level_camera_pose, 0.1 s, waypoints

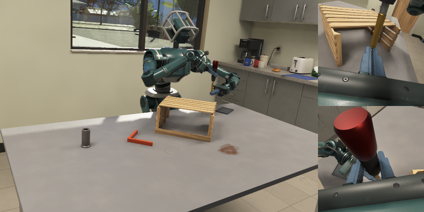R 393 287 1833, 87 49 -9, -10 0 -100, 29. L 390 414 1839, -74 18 -65, -66 0 75, 2. Base. Camera 589, 2 28 96, 100 -8 0
R598572708587549491490500400029 L598604710426518435434500575002 B500500500

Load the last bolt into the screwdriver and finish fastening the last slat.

R598571708587549491490500400000 L598603710426518435434500575000
